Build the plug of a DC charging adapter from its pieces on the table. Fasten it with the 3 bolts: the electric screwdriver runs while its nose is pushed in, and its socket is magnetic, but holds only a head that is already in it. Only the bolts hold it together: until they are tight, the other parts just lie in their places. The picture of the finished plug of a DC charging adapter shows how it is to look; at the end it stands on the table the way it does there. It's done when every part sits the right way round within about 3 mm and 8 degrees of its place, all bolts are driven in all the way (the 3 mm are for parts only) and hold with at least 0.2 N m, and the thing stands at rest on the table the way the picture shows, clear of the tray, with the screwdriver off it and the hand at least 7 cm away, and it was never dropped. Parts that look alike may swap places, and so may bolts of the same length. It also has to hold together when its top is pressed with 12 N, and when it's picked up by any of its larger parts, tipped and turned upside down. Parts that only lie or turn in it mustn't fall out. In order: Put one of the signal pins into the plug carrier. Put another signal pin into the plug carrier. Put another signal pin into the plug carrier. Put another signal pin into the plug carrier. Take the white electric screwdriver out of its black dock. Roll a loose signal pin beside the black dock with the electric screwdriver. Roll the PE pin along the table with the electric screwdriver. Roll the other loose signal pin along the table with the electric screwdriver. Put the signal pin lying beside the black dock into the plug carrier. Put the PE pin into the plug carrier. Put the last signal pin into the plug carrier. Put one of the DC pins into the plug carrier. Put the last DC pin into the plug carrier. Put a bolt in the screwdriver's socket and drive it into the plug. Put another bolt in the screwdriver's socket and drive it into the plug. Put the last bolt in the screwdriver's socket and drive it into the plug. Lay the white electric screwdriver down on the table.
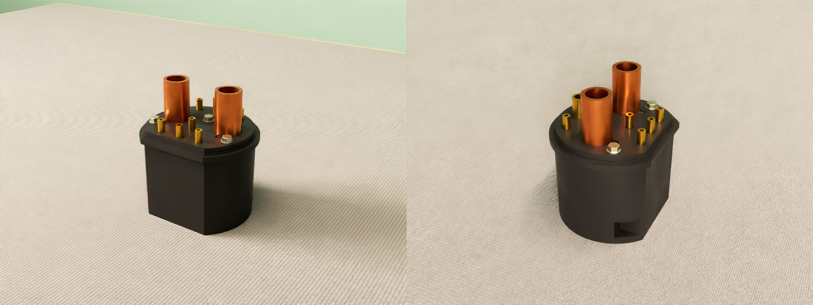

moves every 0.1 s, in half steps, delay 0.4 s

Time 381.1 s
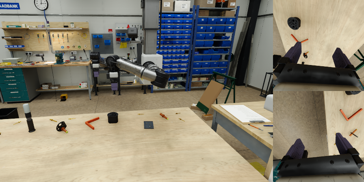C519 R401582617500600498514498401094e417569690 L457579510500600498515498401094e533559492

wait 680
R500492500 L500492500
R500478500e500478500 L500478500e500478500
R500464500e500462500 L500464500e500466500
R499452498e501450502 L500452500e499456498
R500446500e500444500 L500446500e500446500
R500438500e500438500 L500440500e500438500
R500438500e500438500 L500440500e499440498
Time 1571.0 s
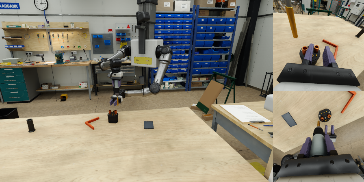C519 R456590558499600501402498518037e419558628 L442634573461518410408499539030e540612606

L536428503495528503500
L534426470493534504500
L533434452491536505500
L533446447492536507500
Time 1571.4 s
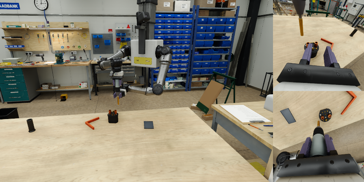C519 R457589559499600501401498511037e418556628 L450623589458517411409499542041e548616609

L531456448492536507500
L531468448494536506500
L530478447494538506500
L531486448495536507500
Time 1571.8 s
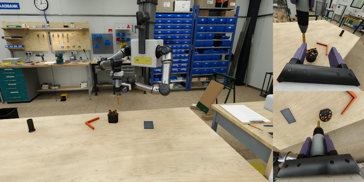C519 R457589559499600501401499511037e418556628 L458608585438512422422499562066e562611595

L532492450495536507500
L525496459497530506500
L518498471497520504500
L510498485499510503500
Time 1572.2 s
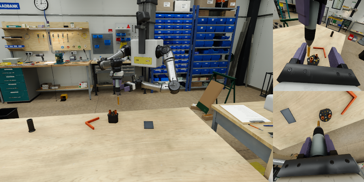C519 R457589559499600501401499511037e418556628 L465601574419506442442499581066e580600580

hold
hold
hold
hold
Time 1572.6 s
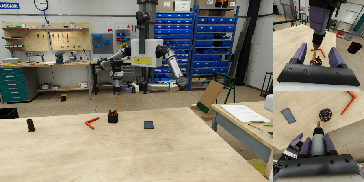C519 R458589559499600501401499511037e418556628 L470600565408501460460499592066e593591575

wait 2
B499499503
B495496513
B488491530
B482485546
